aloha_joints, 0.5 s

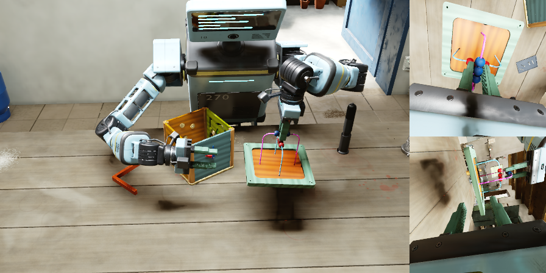R joints 78 42 -43 99 -50 51 -153, 537 -84 216, 6 99 -9, 0 9 100, 46. L joints 138 27 -80 81 106 -104 -35, 550 130 316, 0 -11 -99, -100 5 0, 17. Torso joints 350. Base. Camera 1606 -111 1049, -82 0 -57, 2 100 -2
[2.403, 0.474, -1.397, 1.410, 1.850, -1.821, -0.612, 0.15, 1.361, 0.740, -0.759, 1.736, -0.881, 0.896, -2.677, 0.42, 0.350, 0.000, 0.000, 0.000]

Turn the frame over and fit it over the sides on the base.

[2.404, 0.474, -1.396, 1.409, 1.851, -1.822, -0.612, 0.00, 1.390, 0.576, -0.840, 1.671, -0.947, 0.819, -2.683, 0.42, 0.350, 0.000, 0.000, 0.000]
